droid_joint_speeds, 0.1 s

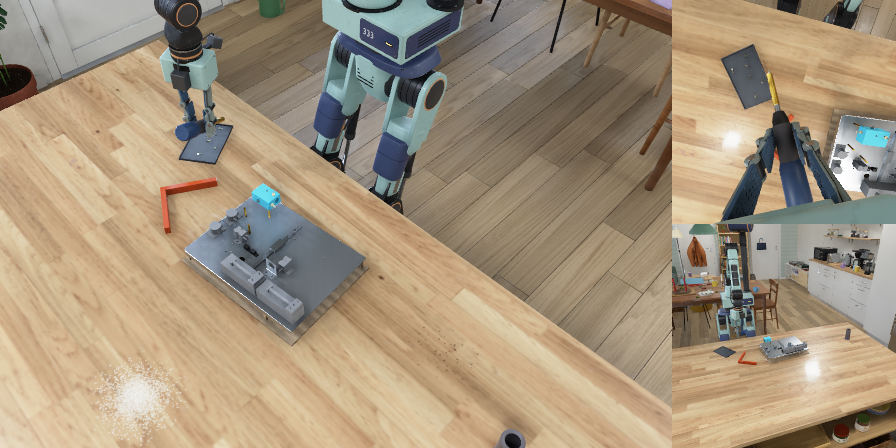R joints 1 39 -3 102 0 38 -33, 531 -34 929, 1 -2 -100, -49 87 -3, 29. Torso joints 426. Base. Camera 1014 910 1765, -45 -48 -75, -72 69 0

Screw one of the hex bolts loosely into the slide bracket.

[-0.95, -0.30, -0.43, 0.41, -0.43, -0.67, 0.84, 1.00, 0.000, 0.000, 0.000, 0.00]
